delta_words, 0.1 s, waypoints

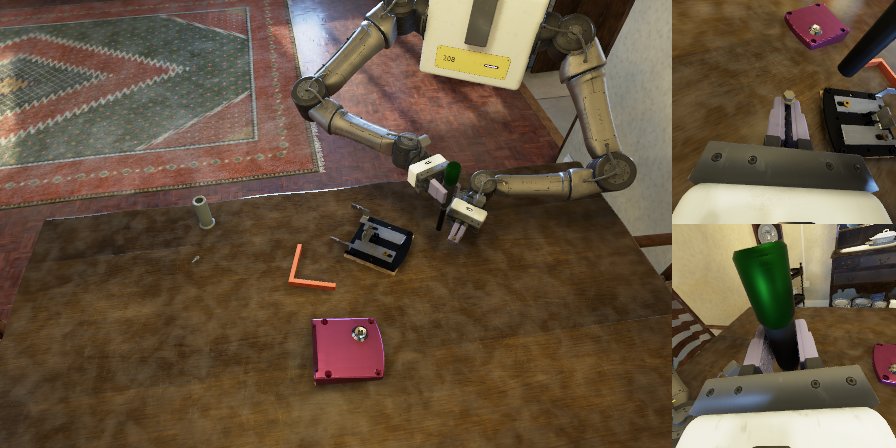R 260 795 749, 48 -2 -87, -87 0 -48, 29. L 310 990 754, -51 39 -77, -85 -5 53, 5. Base. Camera 1095, -1 77 63, 100 1 0

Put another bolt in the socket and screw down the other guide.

R right 18 up 4 near 13 tipleft 1 close 11 L left 2 near 13 tipnear 4 cw 3 tipleft 1 close 5 B500500500
